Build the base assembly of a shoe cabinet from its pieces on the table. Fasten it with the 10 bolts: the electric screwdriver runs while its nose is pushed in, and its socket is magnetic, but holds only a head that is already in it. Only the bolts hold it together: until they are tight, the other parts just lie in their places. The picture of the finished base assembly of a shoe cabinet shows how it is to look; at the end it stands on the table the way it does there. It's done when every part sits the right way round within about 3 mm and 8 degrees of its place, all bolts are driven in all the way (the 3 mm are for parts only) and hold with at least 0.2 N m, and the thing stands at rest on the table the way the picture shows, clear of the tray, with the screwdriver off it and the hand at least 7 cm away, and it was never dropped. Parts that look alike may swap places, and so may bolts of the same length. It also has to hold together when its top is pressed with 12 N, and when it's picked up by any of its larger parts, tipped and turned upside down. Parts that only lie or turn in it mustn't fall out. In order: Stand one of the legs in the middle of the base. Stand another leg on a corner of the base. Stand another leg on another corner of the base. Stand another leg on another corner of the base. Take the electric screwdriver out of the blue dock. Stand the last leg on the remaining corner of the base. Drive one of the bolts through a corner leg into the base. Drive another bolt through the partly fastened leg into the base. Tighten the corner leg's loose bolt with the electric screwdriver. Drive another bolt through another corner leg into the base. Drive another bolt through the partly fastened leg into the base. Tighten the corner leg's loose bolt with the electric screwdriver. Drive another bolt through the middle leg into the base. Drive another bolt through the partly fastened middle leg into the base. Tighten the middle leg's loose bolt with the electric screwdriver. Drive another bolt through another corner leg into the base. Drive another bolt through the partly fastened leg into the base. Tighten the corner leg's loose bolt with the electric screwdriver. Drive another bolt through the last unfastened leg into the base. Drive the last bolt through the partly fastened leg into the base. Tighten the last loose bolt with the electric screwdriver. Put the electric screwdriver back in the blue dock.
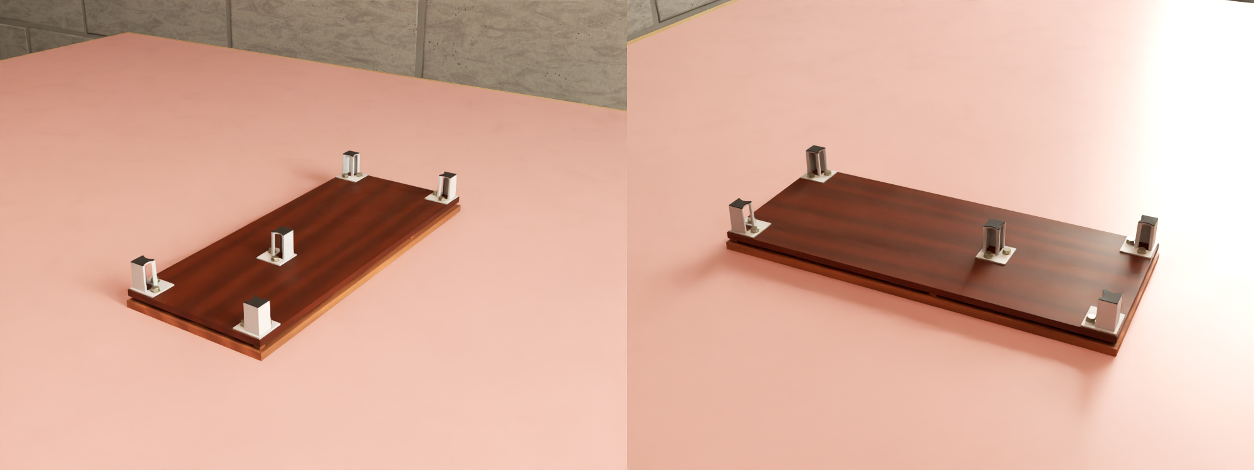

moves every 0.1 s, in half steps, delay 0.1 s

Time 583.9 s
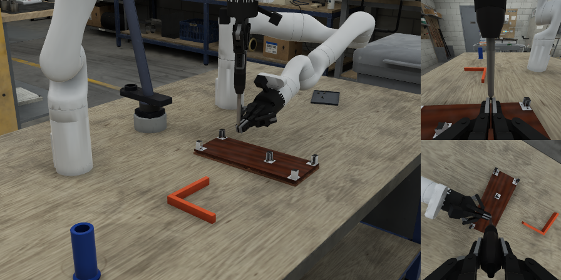C522 R523579566503600499480499402028e451472548 L523621569438527427423497564002e627578682

R496500498
R497500497
R502502496
R503502497
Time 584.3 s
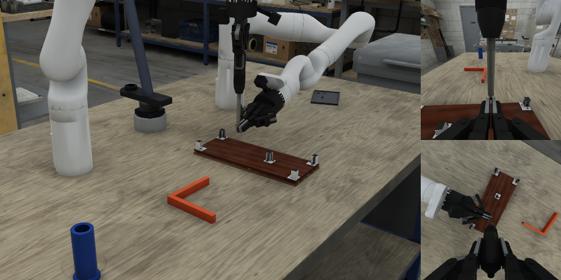C522 R523579565503600499480500402028e450472547 L523621569438527427423496564002e627578681

R503502500
hold
R500502503
R498502501
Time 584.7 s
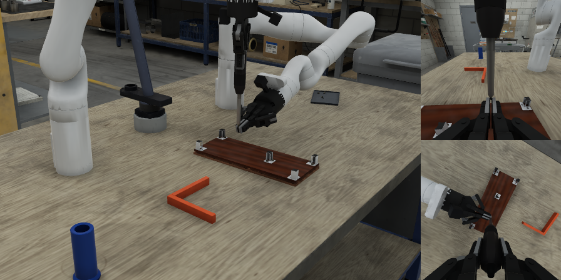C522 R523580565503600499480500402028e451472547 L523622569438527427423497564002e627578681

hold
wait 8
R500500500
R500498500500496500500
R500498500500482500500
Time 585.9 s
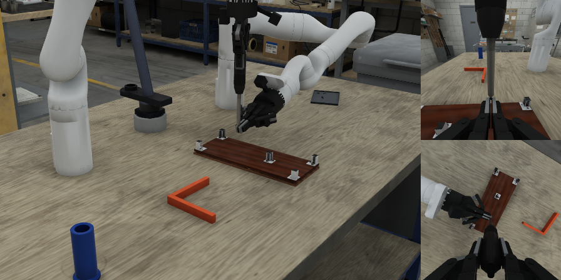C522 R523579565503600499480500402028e451472547 L523621569438527427423497564002e627578681

R500500500500470500500
R500500500500466500500 L500500500
R500500500500464500500
R500500500500464500500
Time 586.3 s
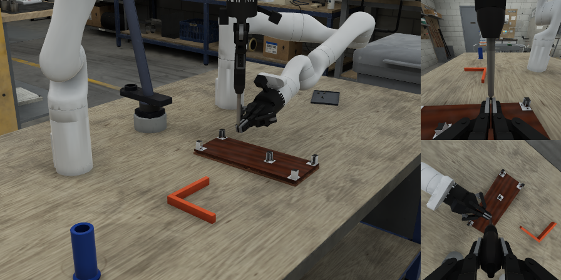C522 R523579565503600500501499400028e451472546 L523621569438527427423497564002e627578681

R501500502500464500500
R501500502500474500500
R500500500500488500500
hold
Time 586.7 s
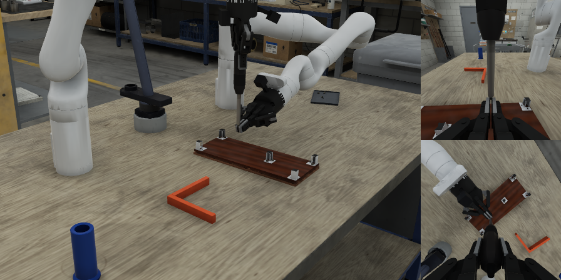C522 R523580565503600500523499403028e451472545 L523621569437527427423497564002e627579682

R500500500
hold
hold
hold
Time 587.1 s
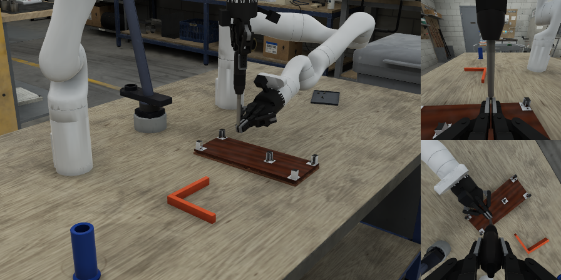C522 R523580565503600500523499403028e451472545 L523621569437527427423496564002e627579681

Re502500490
hold
hold
hold
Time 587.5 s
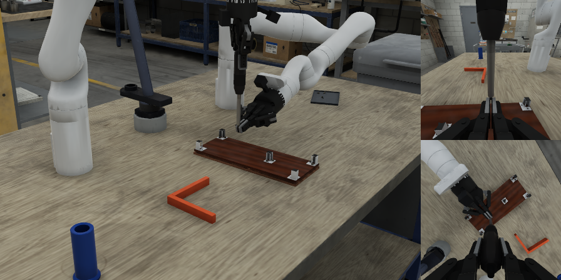C522 R523580565503600500523499403028e452472544 L523621569437527427423497564002e627579681

hold
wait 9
L500500500498500501514
L500500500498500501504
hold
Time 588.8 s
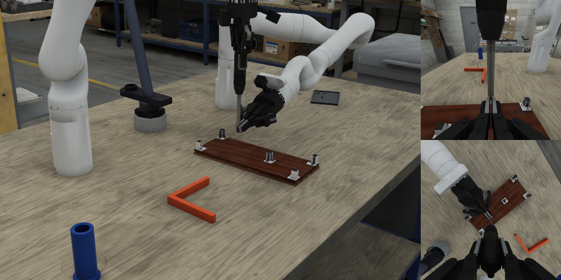C522 R523580565503600500523499403028e452472544 L523621569437526427423496564004e627580682

hold
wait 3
L501500502
L503500503
L508500509503500500500
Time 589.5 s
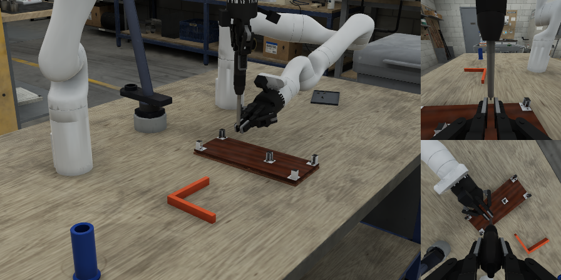C522 R523580565503600500523499403028e452472544 L523621569437526427423497564010e627580683

R497498500 L515498519504500502500
R488502504 L526496533511496507500
R475504510 L534496545521492514500
R457510520 L538494557533486522500
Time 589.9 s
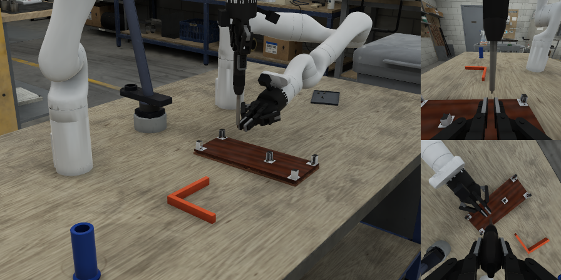C522 R521581566503600500523499403028e450472544 L527621575438528427422490562010e626576693

R442514524 L543494566544482529500
R432524527 L548494572553476534500
R432532527 L549494573559472537500
R439536523 L549494573560468539500
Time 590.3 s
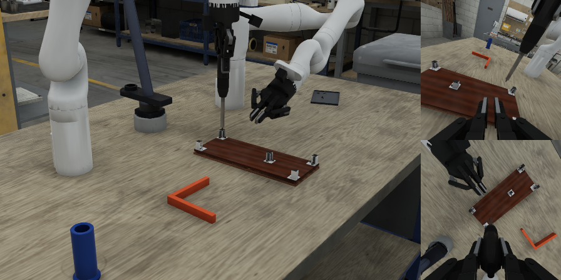C522 R509585571504600500523499403028e441469546 L537619588442539429421455540010e621556710

R451536516 L549496573560464539500e447382561
R469530510 L548498575559462537500
R481526505 L549498576560458536500
R493520501 L552500577559456535500
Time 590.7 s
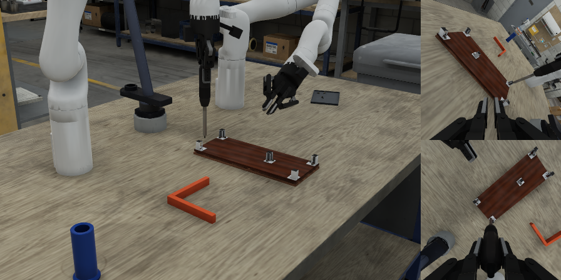C522 R500592574504600500523499403028e439469547 L548618603447553434433426493010e608531722

R496516498 L550502575555454533500
R499510498 L550504575554450531500
R499506498 L548504575552448530500
L550504575551446528500
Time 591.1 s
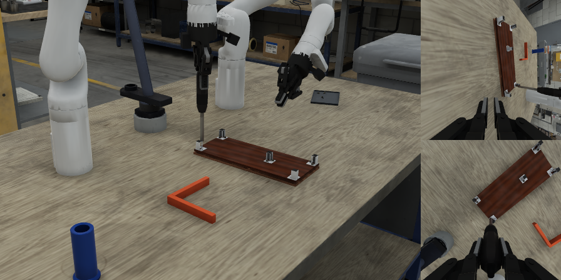C522 R499596574503600500523499403028e441469547 L559618618455567441464426444010e591507722

R500502500 L553506575551444525500
L553506575550442524500
L550506575546442522500
L551508572544442519500
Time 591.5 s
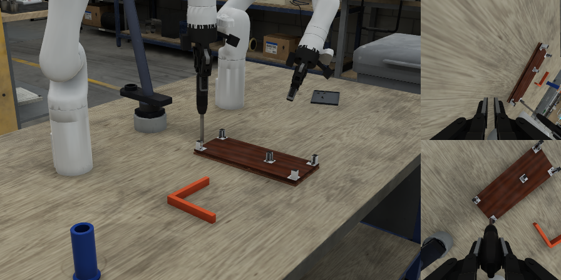C522 R499596574503600500523499403028e441469547 L571620634464579450507449415010e577489712

L549508571542440517500
L550508568540442514500
L546510566536442512500
L544510564533444509500e483480463
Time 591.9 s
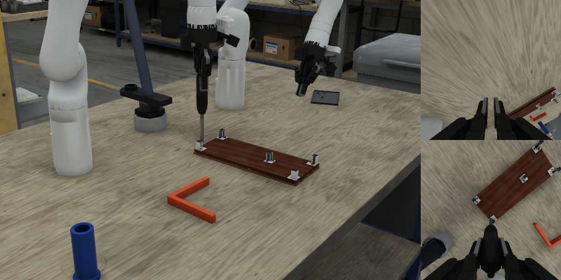C522 R499596574503600500523499403028e441469547 L581622649474588460550477416010e570482702

L543510563532444508500
L542510561531444506500
L539510561529444505500
L539510561528444503500
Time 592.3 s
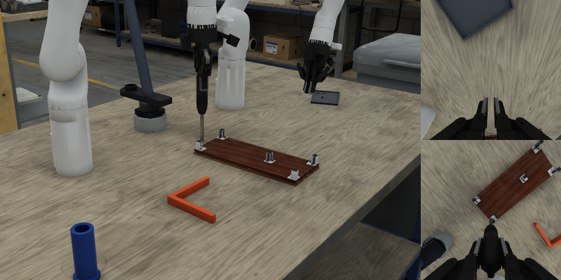C522 R499596574503600500523499403028e441469547 L591625663483594470581497442010e568479695

L539510558525444503500
L539512558523442500500
L541512560523442497500
L541514560522440498500
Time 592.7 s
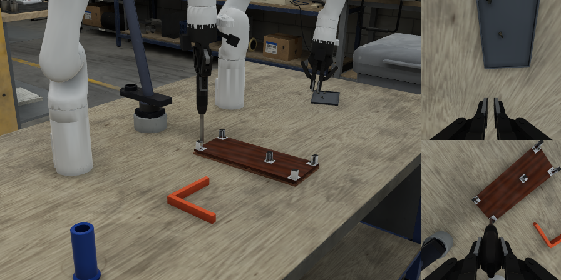C522 R499596574503600500523499403028e441469547 L599627677492598481598505481010e569478690

L541514560520440496500
L538520557519444495500
L534524552518448493500e527512483
L526528538513460494500
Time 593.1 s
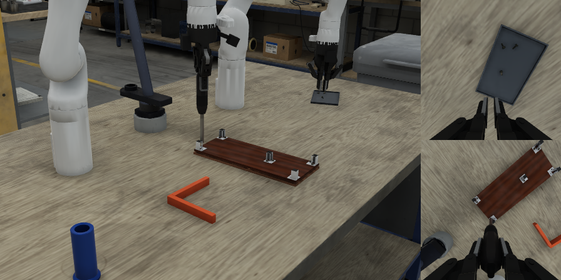C522 R499596574503600500523499403028e441469547 L607631690500600493597502525010e574480685

L517526527507474497500
L507522512504488499500
L504516505
hold
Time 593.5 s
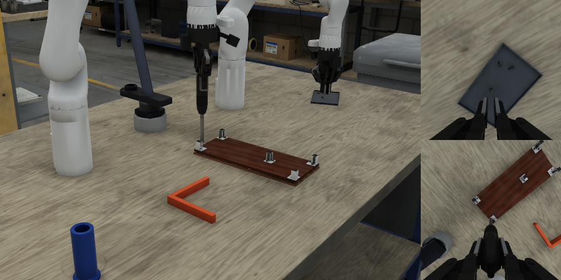C522 R499596574503600500523499403028e441469547 L610635695503600499591498541010e578483685

L500504500
hold
L499500498500500500500
hold
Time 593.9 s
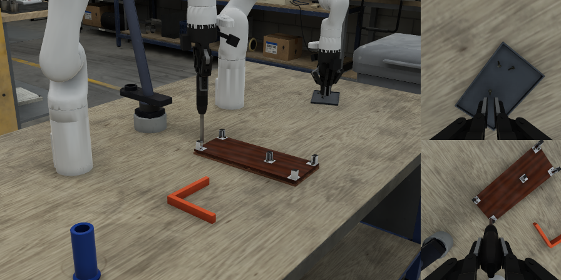C522 R499596574503600500523499403028e441469547 L610636695503600499591498541010e579483685

hold
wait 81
R499498498
R499502496 L500504503
R499504496 L500508503
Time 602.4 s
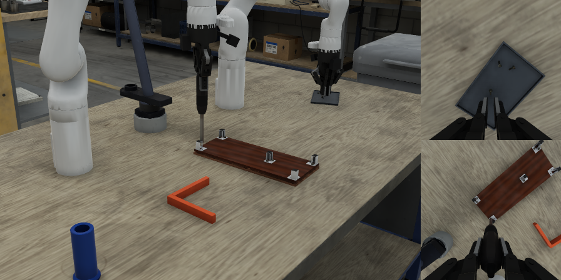C522 R499597574503600500523499403028e441469547 L610637696503600499591498541010e579483685

R499504498 L497512503
L497512500
R500500500 L498512501
R500500500 L500510500
